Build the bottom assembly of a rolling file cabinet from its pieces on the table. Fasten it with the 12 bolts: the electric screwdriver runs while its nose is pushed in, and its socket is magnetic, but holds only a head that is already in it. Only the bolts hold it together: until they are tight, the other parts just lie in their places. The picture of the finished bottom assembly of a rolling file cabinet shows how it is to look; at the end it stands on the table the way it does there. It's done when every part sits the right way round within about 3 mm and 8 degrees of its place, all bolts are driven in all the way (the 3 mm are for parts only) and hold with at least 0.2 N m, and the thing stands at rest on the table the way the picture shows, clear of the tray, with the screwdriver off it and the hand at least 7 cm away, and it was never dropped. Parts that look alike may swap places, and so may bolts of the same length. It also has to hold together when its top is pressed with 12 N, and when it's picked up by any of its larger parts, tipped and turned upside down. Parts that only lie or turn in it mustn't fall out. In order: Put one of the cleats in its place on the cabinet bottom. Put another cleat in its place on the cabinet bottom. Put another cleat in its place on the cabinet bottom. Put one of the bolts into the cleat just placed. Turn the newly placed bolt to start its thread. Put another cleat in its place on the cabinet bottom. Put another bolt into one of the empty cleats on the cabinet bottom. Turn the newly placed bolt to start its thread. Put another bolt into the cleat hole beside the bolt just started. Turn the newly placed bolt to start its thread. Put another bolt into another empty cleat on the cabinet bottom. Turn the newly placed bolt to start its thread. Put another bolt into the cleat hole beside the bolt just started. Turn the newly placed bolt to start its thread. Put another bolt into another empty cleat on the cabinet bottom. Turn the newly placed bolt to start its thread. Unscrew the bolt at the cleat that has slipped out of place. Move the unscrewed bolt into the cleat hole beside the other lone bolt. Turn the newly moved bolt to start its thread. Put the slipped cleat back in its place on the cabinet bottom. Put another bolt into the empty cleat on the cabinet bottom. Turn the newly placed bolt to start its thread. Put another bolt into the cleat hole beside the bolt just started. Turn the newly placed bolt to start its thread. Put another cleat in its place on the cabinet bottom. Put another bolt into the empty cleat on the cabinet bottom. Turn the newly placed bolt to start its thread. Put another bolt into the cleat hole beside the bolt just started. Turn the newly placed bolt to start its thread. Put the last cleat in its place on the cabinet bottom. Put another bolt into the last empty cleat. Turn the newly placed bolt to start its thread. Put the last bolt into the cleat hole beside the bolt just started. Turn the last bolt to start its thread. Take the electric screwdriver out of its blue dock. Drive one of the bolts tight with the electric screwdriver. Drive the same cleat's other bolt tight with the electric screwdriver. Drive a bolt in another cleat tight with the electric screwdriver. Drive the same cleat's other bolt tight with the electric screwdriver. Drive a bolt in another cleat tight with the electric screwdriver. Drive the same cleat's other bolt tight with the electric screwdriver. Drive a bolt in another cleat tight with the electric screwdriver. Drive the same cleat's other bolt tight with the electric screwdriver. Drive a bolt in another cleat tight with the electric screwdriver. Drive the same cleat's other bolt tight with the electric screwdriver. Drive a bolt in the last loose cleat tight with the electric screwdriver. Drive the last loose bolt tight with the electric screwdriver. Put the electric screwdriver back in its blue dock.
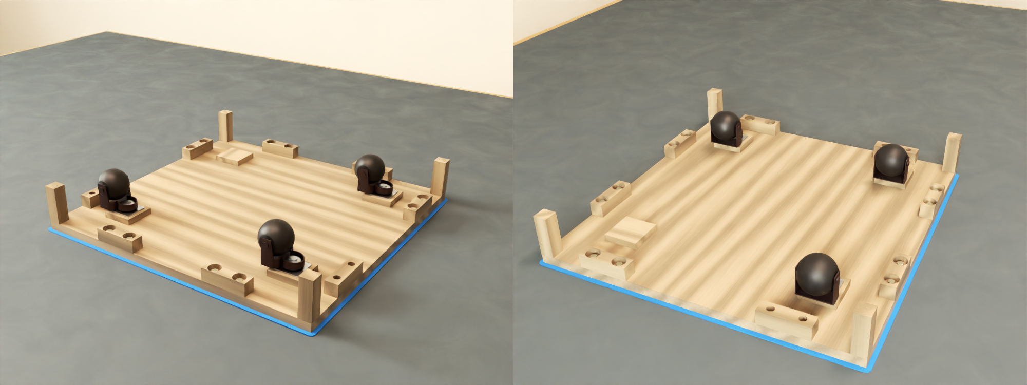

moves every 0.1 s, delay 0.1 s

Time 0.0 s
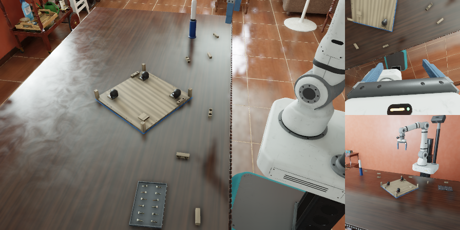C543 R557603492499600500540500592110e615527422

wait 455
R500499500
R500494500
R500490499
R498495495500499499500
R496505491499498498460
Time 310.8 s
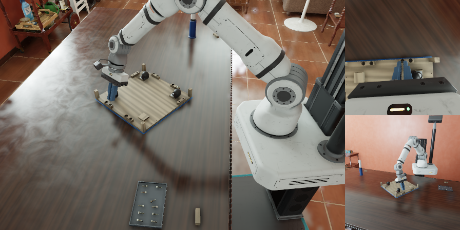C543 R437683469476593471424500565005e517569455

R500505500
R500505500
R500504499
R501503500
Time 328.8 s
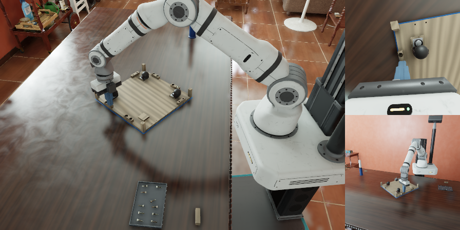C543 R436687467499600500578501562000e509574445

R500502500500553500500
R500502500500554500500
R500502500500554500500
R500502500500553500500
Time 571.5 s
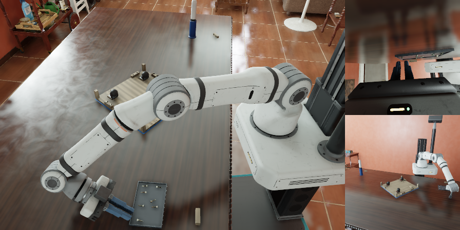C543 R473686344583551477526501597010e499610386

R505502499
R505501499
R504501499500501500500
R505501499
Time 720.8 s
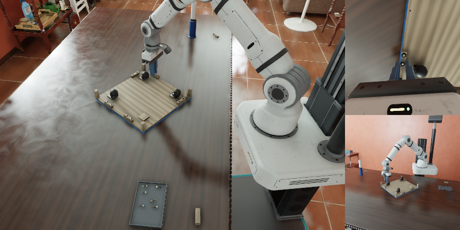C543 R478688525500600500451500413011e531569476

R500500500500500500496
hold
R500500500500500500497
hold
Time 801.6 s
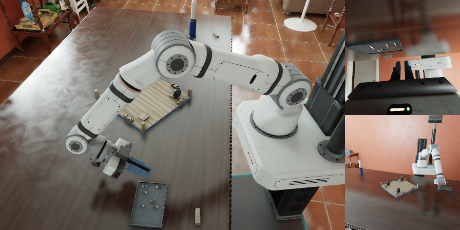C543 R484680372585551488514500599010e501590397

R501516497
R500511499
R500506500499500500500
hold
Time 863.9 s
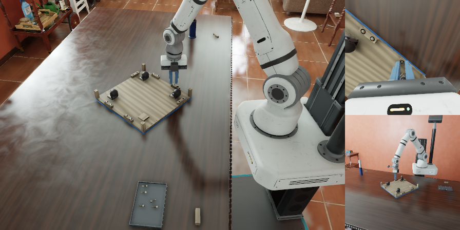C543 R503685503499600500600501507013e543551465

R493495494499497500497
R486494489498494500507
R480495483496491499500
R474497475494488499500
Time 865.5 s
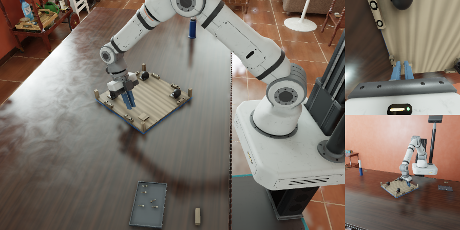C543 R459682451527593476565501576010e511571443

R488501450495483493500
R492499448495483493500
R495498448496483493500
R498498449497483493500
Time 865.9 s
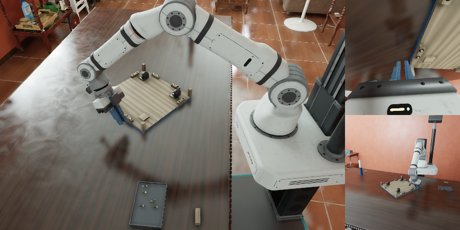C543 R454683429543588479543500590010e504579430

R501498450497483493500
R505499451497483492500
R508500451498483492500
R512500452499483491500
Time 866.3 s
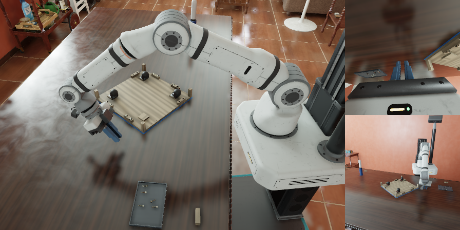C543 R455682410555582487522501598010e500584419

R516499452499483491500
R519500454499483492500
R522500455500483492500
R524500456501483492500
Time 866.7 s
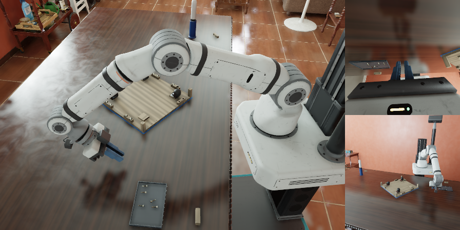C543 R462682388567574504493501600010e500591399

R525500456501483492500
R525501458502484492500
R524502460502485492500
R522503465502487493500
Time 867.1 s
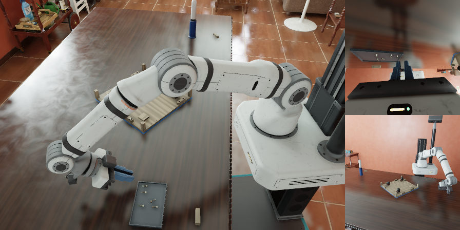C543 R473682369572565524469500595010e504596383

R519503470502488495500
R515504476502491496500
R511506481501493497500
R506508489501496498500
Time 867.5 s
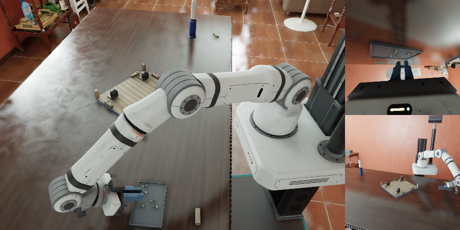C543 R480683358572559536455500589010e506600375

R503508495
R500505499
hold
hold
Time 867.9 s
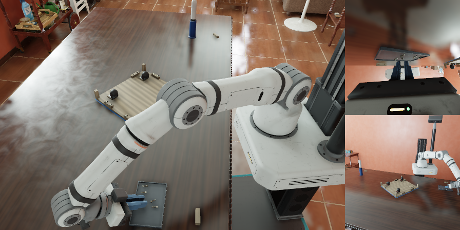C543 R481686355572558539451501587010e507604372

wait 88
R501500500
R503500501
R504500502
R504501503
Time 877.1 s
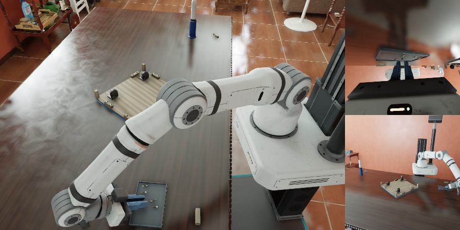C543 R482687355572558539452501587010e507603372

R504501503
R504500503
R504500503500499500500
R505501503
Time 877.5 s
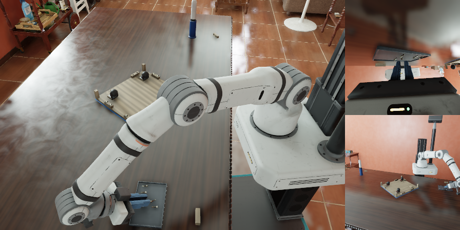C543 R483687357572558539452501587010e507601372

R505502502
R505502503
R504502502
R503502502
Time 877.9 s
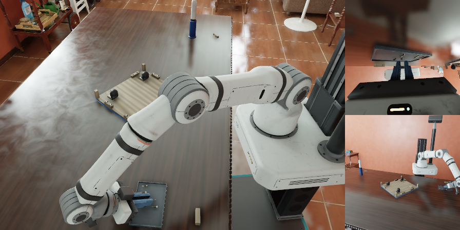C543 R485688358571558540451501587010e508600372

R503503502
R502504501
R501504500
R501503500
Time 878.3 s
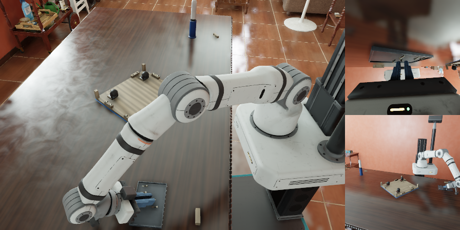C543 R487689358571558540451501587010e508600372

hold
R500501500
R500501500
R500502500
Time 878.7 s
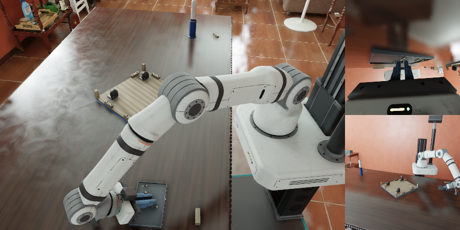C543 R487690358571558540451501587010e508600372

hold
R500500500
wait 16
R501500500500500500497
hold
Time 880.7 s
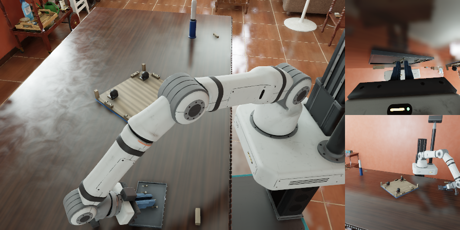C543 R487690358571558540451501587010e508600372

R500500500499500500497
R500500500499500500497
R500500500500500500500
hold
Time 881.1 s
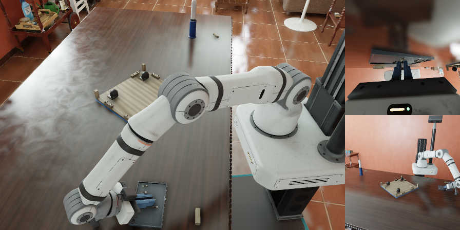C543 R487690358571558540451501587006e508600372

hold
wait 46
R500496500
R501489500
R501481501
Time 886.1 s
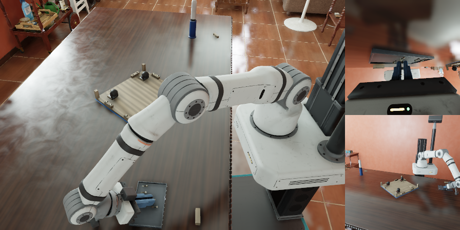C543 R487688358571558540451501587006e508598372

R501474501
R498474511498500504500
R494477524495499509500
R492483536492498512500
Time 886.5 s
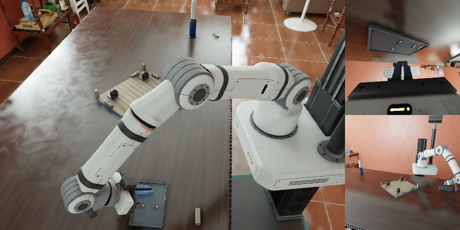C543 R486678363567564538450501587006e511586377

R492491542491497515500
R492497544491497516500
R491499545491497516500
R490500546490497516500
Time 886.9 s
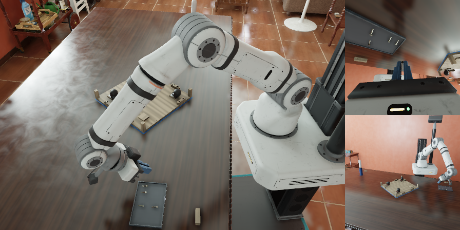C543 R482676382550581530447501585006e517567390

R491501546490497516500
R493501547490497516500
R495502547490497516500
R497501549490497516500
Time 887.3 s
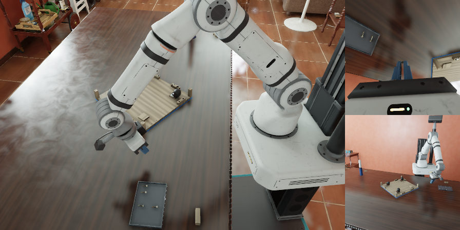C543 R479677399531593520444501583006e522557402

R499500551490497515500
R501500551490497515500
R502499551490496514500
R504498550491496513500
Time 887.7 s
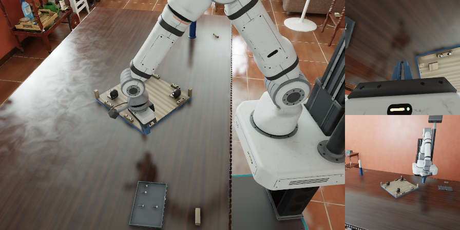C543 R479678424506600504439501579006e533545421

R506497548492497512500
R507498544493498510500
R508498540494497509500
R509499538494497508500
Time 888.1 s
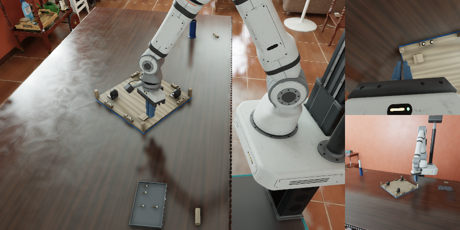C543 R482677443490599492436499577006e539542434

R509499537494497507500
R512499538495497506500
R514499539495497506500
R518498542494497507500
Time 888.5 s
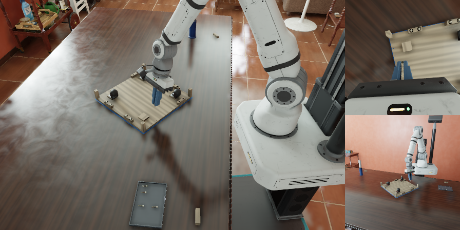C543 R486677458482597485433499575006e543542442

R521499544495496507500
R523500545495496506500
R524500544496497505500
R525501543496497504500
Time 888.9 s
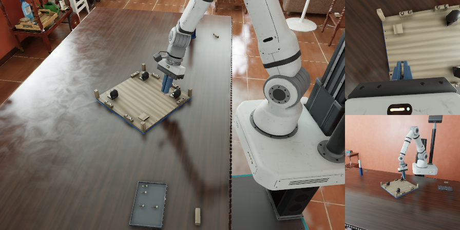C543 R496676479473593475430499571006e550543459

R525501541497497503500
R522502537497497503500
R519505531497497503500
R514508523498498502500
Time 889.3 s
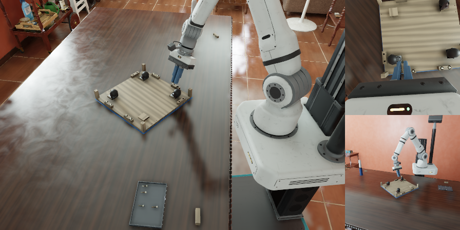C543 R506677495469590469426498568006e555547470

R510511517499499501500
R506511510
R503510505
R501506501
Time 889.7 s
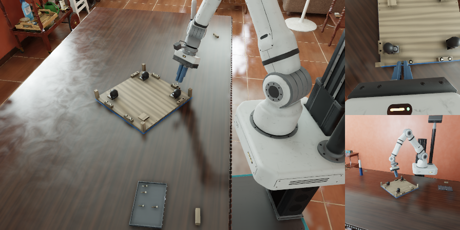C543 R509681500469589468426498567006e555550475

hold
hold
hold
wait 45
R499502501499500501500
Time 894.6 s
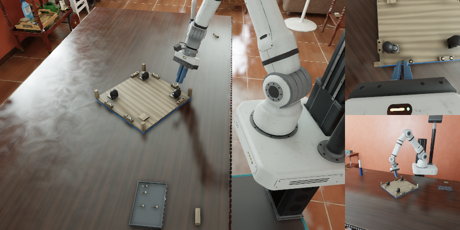C543 R509682500469589468426498567006e555551476

R499504501
R500505501
R500505500499500500500
R500505500
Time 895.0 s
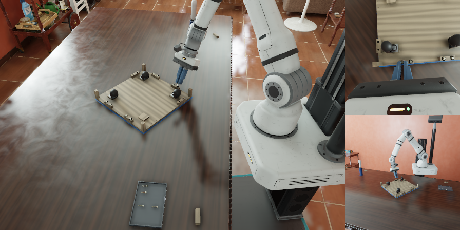C543 R509684500468589467426498567006e554552477

R499505500
hold
R500501500
R501502501
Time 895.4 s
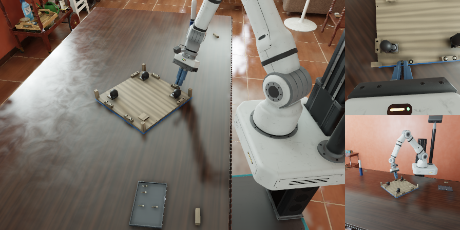C543 R508686500468589466426499567006e554554479

hold
R500502500
hold
R500502499
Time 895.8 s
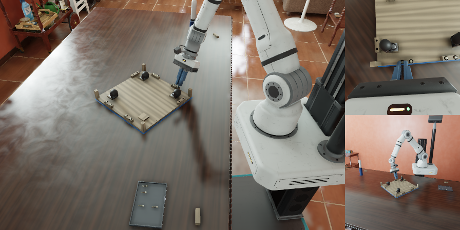C543 R509687500468589466426499567006e553554479

hold
R500502499
hold
hold
